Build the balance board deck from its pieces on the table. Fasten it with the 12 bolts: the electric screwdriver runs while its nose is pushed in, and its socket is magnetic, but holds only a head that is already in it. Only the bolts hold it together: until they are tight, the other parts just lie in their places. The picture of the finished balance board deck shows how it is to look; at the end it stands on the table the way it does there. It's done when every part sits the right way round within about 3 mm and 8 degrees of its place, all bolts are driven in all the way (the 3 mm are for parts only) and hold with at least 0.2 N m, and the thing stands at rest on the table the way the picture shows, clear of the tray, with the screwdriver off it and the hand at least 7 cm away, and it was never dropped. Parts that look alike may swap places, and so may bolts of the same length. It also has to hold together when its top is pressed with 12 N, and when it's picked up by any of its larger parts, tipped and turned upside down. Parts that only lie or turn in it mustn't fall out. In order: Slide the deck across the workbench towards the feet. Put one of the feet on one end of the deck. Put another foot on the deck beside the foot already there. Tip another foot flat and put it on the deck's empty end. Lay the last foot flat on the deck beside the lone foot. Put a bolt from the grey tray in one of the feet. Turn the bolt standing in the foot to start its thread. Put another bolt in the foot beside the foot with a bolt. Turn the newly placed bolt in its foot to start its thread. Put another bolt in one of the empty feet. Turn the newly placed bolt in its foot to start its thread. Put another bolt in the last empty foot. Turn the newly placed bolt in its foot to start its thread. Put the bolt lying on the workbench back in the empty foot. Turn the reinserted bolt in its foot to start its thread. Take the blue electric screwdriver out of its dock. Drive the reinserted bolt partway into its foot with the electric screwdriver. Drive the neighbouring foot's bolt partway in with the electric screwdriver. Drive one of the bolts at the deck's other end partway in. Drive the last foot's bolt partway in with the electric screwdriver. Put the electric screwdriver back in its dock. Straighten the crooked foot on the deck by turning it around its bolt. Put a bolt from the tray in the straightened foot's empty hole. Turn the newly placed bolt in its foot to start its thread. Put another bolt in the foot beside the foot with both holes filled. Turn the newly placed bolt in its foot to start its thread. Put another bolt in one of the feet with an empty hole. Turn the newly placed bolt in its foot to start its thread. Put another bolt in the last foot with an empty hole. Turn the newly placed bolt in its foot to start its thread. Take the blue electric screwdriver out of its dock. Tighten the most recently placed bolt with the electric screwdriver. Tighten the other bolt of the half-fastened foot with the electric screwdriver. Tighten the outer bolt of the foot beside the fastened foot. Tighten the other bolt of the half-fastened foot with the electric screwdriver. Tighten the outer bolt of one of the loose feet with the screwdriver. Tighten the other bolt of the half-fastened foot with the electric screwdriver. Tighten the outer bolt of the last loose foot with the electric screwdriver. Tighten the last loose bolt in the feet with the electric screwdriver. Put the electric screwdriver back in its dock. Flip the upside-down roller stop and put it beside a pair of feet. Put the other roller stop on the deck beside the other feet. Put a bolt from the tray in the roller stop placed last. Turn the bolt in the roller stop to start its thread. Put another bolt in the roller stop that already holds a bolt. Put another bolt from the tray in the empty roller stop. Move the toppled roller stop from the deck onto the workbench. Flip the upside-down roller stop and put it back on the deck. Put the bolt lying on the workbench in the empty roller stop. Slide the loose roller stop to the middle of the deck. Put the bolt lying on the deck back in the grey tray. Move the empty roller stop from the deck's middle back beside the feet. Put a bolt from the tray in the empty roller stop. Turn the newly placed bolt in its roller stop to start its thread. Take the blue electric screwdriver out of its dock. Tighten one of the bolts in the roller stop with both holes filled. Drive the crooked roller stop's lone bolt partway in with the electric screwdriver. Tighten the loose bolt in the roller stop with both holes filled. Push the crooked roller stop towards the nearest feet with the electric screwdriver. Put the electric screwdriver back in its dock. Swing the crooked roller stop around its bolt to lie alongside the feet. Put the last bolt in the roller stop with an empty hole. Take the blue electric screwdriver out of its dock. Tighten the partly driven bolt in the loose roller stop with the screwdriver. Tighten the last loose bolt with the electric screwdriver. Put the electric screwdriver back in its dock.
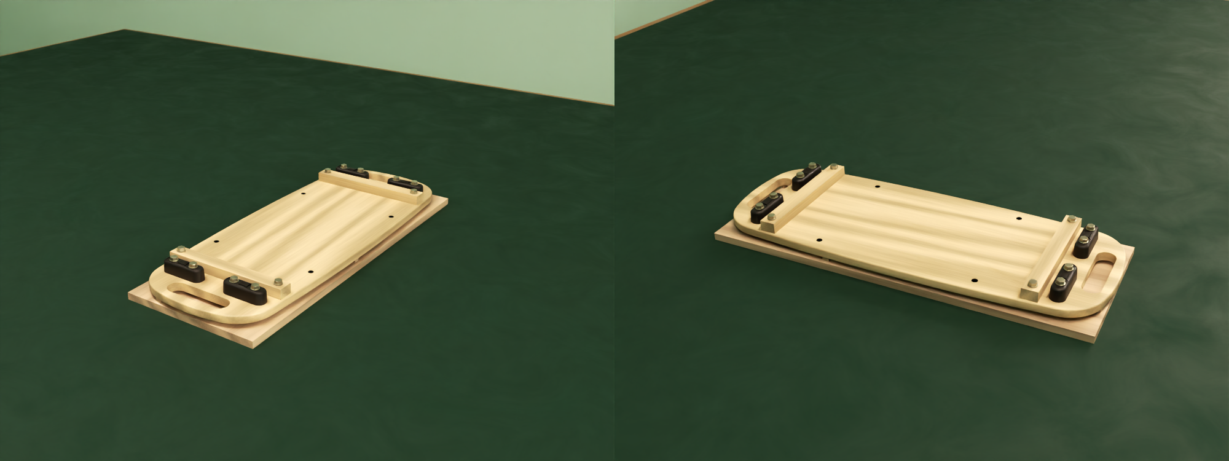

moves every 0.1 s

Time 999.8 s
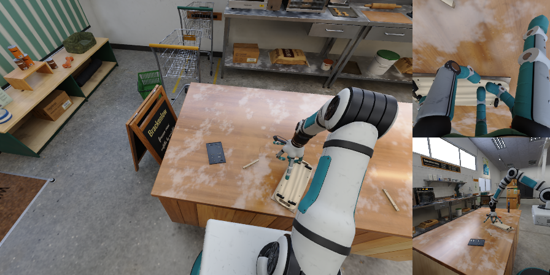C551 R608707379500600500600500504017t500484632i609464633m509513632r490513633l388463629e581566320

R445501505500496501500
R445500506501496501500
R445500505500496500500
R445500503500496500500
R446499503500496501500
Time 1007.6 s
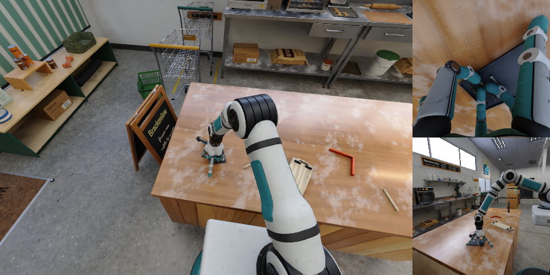C551 R509722390494600499599506515016t500485631i609464633m509513632r490513632l388463629e529578331

hold
Rt500499502
Rt500498502
Rt500499502i504499496m500499500r501499500
Rt500503501m498496500r503496500
hold
Rt500504501m497496500r503496500
Rt500500501m499500500r501500500
R501497499t500501499i502499498m499499499r501499499l502501502
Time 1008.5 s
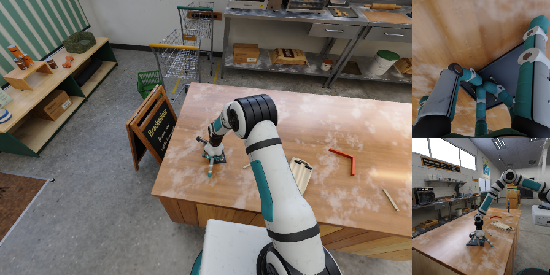C551 R509722390494600499599506515007t500489632i609465633m507509632r493509632l388463629e529578331

R501494499t500502499i499500501m498498499r502498499l503501503
R501491499i498501502l505502504
R501491499i497501502l505502505
R501494499l506502505
R501497499i498501501m498498498l505501504
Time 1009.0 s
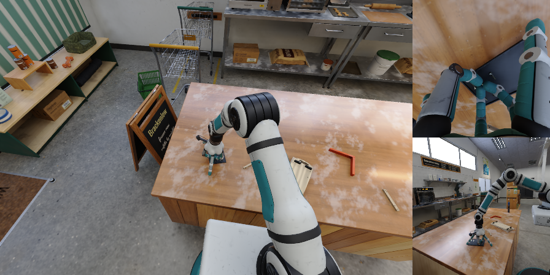C551 R509719390495600499599505515005t500490631i605466636m507509632r493508632l393465634e530576330

Ri496501503l506502505
Ri494502504l506502504
Ri494502504l506502504
Rr502499499l503501502
R502496499m497499499l502501501
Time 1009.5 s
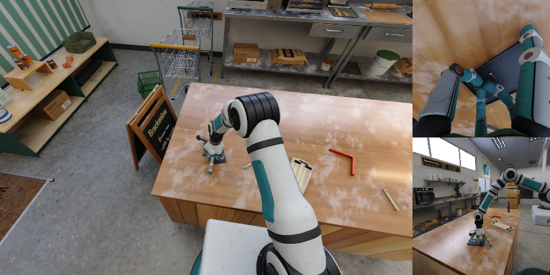C551 R509719390495600499599505515004t500490631i599468640m507508632r493508632l401468640e530576330

R505487499m498500499r502500499
R510477498i501500499l499500500
R519470497500497500500i502499499l498499499
R530471497499491499500l497499498
R541480497499480498500i502499498
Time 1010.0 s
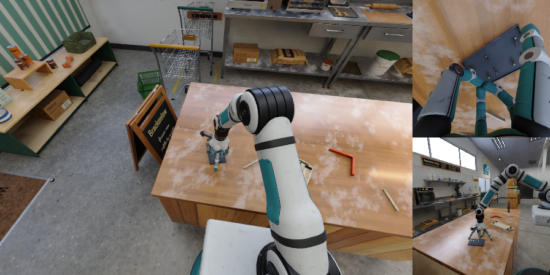C551 R518708390495600499598505521004t500490631i600467639m507508632r494508632l400468640e535567326

R548491497498468497500i502500499l498499498
R552497496497461496500
R553498496496459497500m497500499l498499499
R553499496495458497500t500500501i501500499
R553499495495458497500
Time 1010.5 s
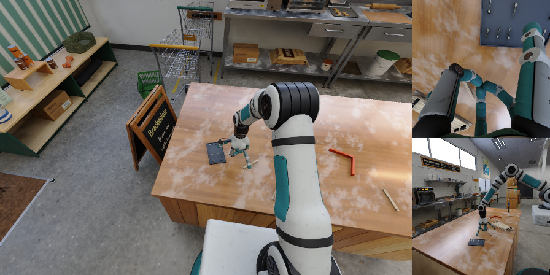C551 R542705388502600493568504573005t500490631i603467638m507509632r493508632l397466637e547565327

R553499495494458498500m499499499r501499499
R554499496493459498500t500500499l499500499
R555499497491461497500
R554499496489465496500t500501499m498499499r502499499
R553499495487470494500
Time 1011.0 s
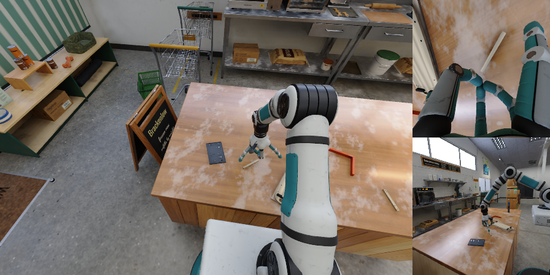C551 R574705386516598484494517598005t500490631i603467637m507508632r493508632l396466637e558568328

R553499495485474491500
R553500496483476490500l501500500
R552501496482478490500
R552502496481480490500
R553502495480481491500
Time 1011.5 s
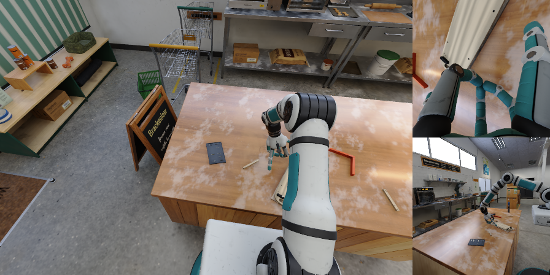C551 R600705383538587469461546580004t500491631i603467637m507508632r493507632l397466637e565579333

R554502495479481492500
R553501495479483493500
R550501496482486494500
R546501497486490495500
R538501498492494497500
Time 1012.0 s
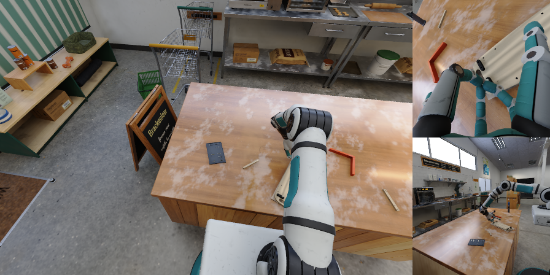C551 R631706381559566454448575541004t500491631i603467637m507508632r493507632l397466636e574595337

R528501498
R518500499
R510499499
R504499499
hold
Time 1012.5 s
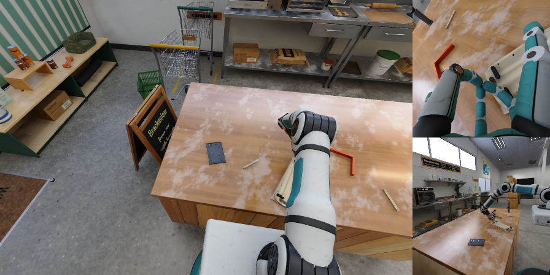C551 R641706380561565454448576539004t500491631i603467637m507508632r493507632l397466636e578598336

R500499500500500499500
hold
hold
hold
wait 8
R500500495
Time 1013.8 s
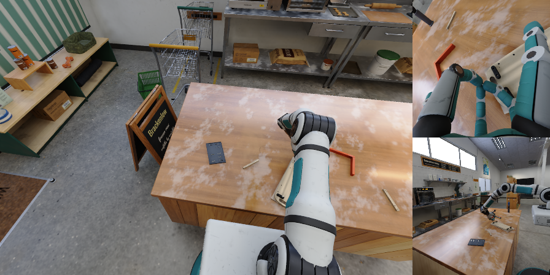C551 R641706381562564454449577539004t500491631i603467637m507508632r493507632l397466636e578599336

R500503485
R500505478
R500507480
R499510487
R499512494
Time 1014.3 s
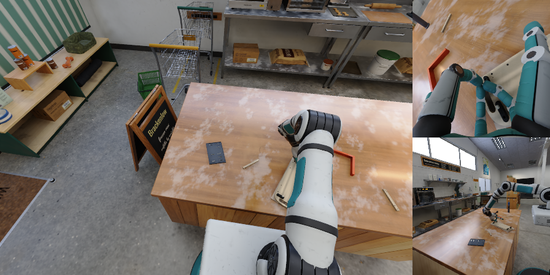C551 R640710373562564454449577538004t500491631i603467637m507508632r493507632l397466636e579595335

R499511498
hold
hold
R500499499501500501500
hold
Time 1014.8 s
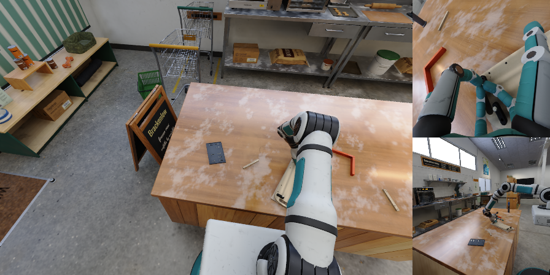C551 R640713372561565454448576539004t500491631i603467637m507508632r493507632l397466636e579597336

hold
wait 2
R500500499
hold
R501501499
R501501500500500499500
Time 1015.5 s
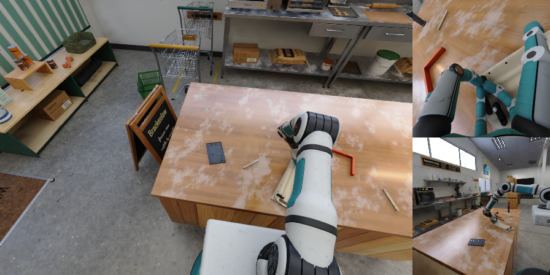C551 R640713372561565454448576539004t500491631i603467637m507508632r493507632l397466636e579597336

R501501499
R500500499
R500500499
hold
Rt500500501
hold
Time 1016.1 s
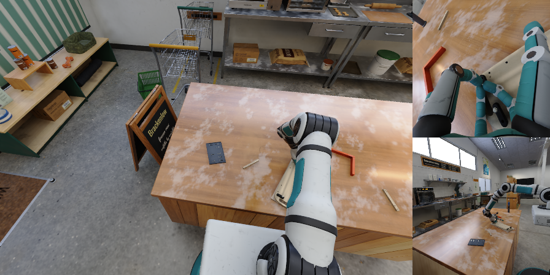C551 R641714373562564454449577539004t500490632i603467637m507508632r493507632l397466636e579598336

hold
Rt500500499
R500500498
hold
hold
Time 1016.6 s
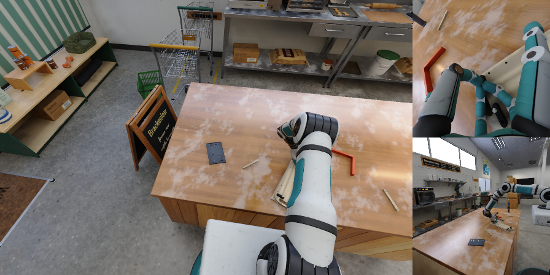C551 R641714372562564454449577539004t500490631i603467637m507508632r493507632l397466636e579598336

Rt500501500
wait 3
Rm499500500r501500500
Rm499500500r501500500
Rt500499500m500501500r500501500
Rm501501500r499501500
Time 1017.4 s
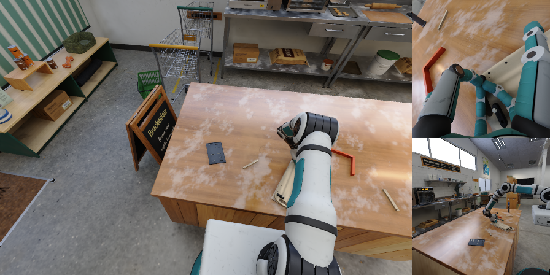C551 R641714372561564454449577539003t500491632i603467637m507508632r493507632l397466636e579598336

R500499499t500498500m501502500
Rt500498500r499502500
Rm502503500
hold
Rm502503501
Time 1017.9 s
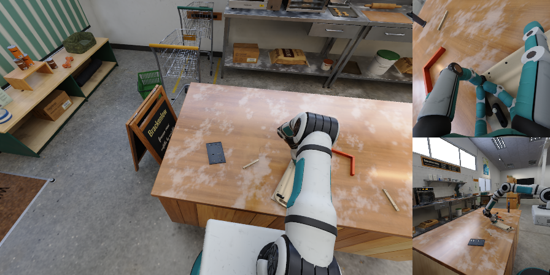C551 R641714372561564454449577539007t500488632i603467637m508509631r492509632l397466636e579598336

hold
R499500499
Rm502503502
hold
R499500500m502504503
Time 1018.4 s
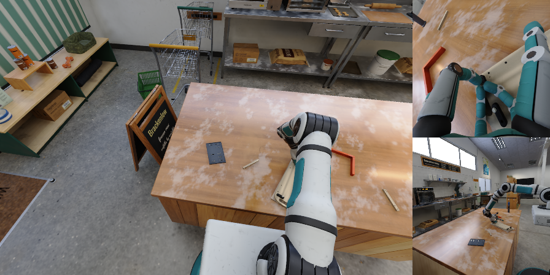C551 R640714372561564454449577539008t500488632i603467637m508509631r492509632l397466636e579598336

hold
R498499500
Rm501505503
hold
Rt500498500m501506502r499501500
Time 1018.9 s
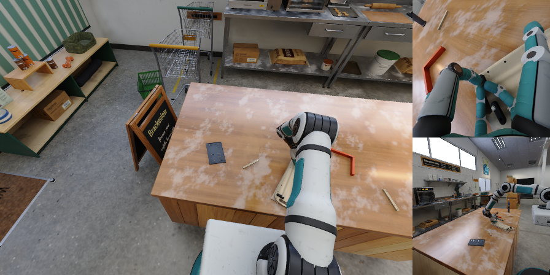C551 R640714373561564454449577539009t500488632i603467637m509509632r492509632l397466636e579598336

R500500500
Rm501506502
R500499500
R500499499t500498500i501500499m501506502r498502500l499500499
Ri505498496r499503500l495498496
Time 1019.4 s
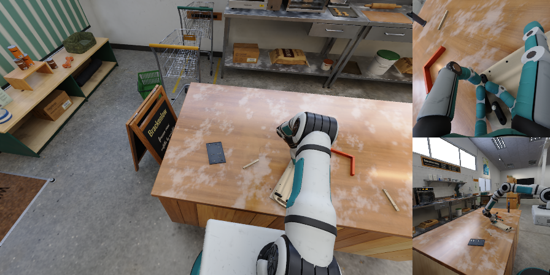C551 R640713373561564454449577539013t500486632i603467637m510512632r491510632l397466636e579598336

R500498498t500497500i506498495m502506501r498503500l494498496
R500497498t500497501i506497495m502506502r499503501l493498495
R501496499t500497501i505498496m503506502r499503501
R501496499t500497501m503506502r499503501l497499497
R501495499i503499498r499502500
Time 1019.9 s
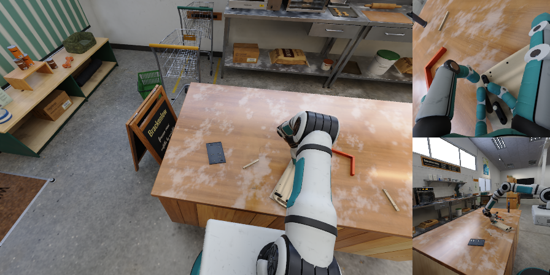C551 R640712373561564454449577539022t500482633i611464630m512518634r489515633l389464631e579597336

R501493498l498499498
R501490498m500498499
R500486499m499496499
R499486499
R499492499m499498499
